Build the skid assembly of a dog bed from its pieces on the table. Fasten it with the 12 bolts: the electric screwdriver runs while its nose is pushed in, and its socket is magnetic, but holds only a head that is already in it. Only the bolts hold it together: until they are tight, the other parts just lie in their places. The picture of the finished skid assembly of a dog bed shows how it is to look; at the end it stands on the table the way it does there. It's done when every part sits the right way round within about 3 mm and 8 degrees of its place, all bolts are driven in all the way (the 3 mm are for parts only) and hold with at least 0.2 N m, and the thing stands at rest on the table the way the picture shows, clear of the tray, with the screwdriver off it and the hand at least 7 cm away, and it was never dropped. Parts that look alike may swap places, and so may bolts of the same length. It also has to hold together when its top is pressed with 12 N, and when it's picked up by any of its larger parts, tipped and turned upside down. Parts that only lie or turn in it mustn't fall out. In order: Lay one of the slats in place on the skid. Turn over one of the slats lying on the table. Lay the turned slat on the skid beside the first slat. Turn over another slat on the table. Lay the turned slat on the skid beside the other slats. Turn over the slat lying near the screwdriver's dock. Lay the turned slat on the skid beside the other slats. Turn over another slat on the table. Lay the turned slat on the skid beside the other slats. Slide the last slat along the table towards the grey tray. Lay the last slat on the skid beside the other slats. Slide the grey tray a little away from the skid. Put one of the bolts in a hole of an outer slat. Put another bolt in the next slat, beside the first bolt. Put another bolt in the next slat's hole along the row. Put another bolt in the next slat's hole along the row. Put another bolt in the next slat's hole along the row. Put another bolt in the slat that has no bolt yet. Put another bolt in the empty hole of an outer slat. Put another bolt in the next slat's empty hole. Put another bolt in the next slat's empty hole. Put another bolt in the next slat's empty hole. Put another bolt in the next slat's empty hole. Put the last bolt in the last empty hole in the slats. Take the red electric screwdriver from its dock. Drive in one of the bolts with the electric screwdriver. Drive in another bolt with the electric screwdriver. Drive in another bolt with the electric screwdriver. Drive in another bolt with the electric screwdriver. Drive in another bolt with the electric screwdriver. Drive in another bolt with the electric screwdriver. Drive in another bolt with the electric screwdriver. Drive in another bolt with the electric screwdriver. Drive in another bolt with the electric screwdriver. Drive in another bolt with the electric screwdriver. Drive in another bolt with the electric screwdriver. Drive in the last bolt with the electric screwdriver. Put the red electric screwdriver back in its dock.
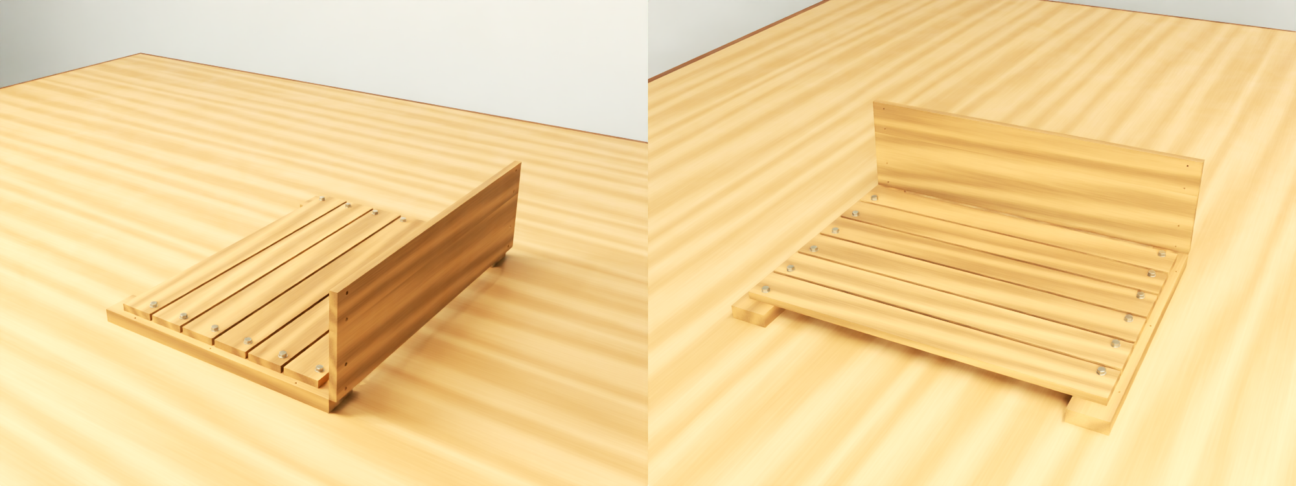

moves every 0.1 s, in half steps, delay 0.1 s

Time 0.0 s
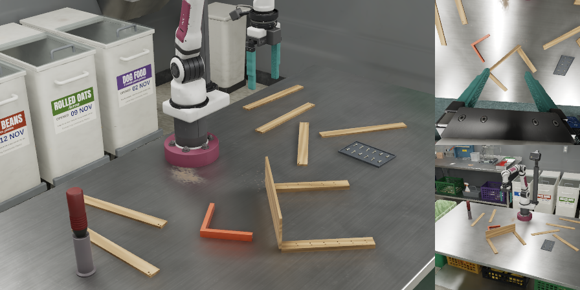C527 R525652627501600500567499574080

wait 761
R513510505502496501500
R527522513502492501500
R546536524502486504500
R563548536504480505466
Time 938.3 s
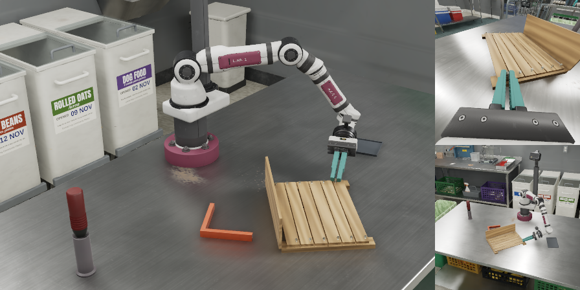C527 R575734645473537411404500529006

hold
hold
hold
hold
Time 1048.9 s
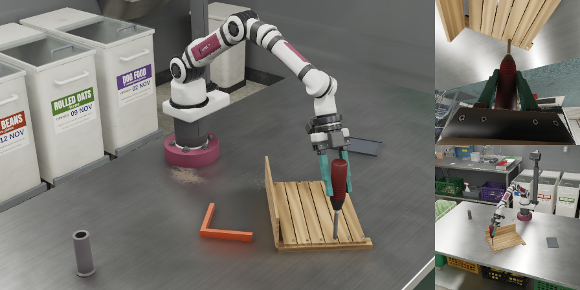C527 R567701574514588455595500530037

hold
R500508500
hold
R501508498
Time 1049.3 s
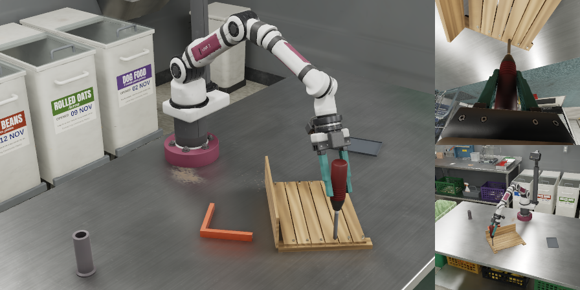C527 R567701574514588455595500530037

hold
hold
hold
R500508500
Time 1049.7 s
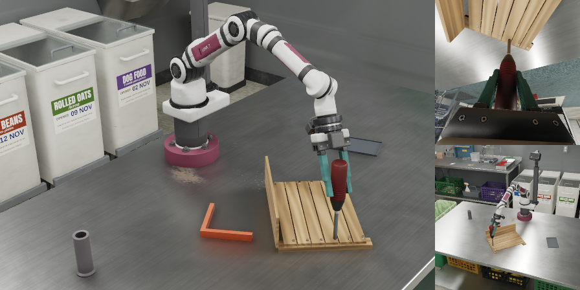C527 R567701574514588455595500530037

hold
R501508498
hold
hold
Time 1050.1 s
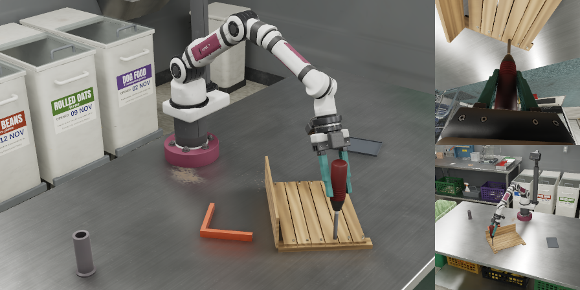C527 R567702574514588455595500530037

hold
R500508500
hold
R501508498
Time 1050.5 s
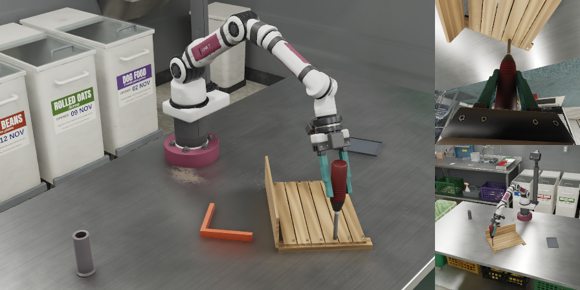C527 R567702574514588455595500530037

hold
hold
hold
hold
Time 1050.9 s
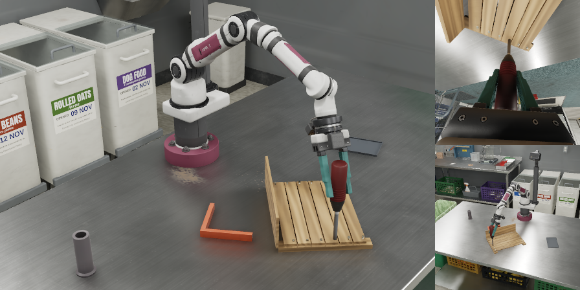C527 R567702574514588455595500530037

hold
hold
hold
hold
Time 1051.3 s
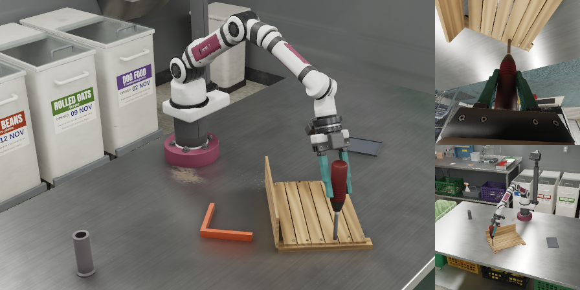C527 R567702574515588455595500531037

hold
hold
hold
hold
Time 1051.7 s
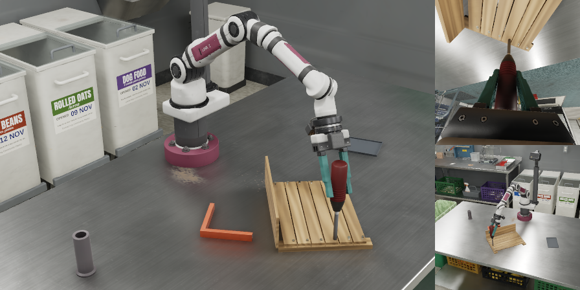C527 R567702574514588455595500530037

hold
hold
hold
hold
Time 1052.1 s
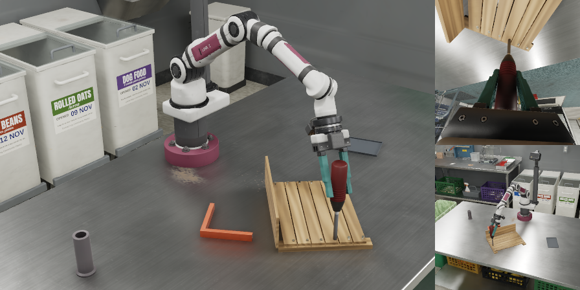C527 R567702574514588455595500530037

hold
hold
hold
hold
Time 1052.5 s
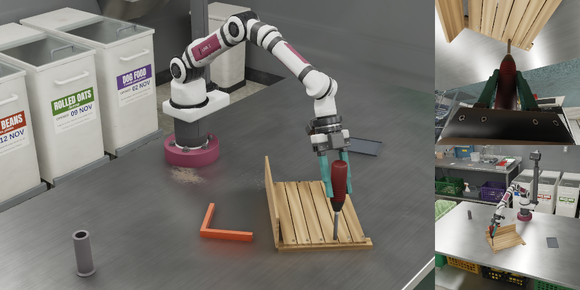C527 R567702574514588455595500530037

hold
hold
hold
hold
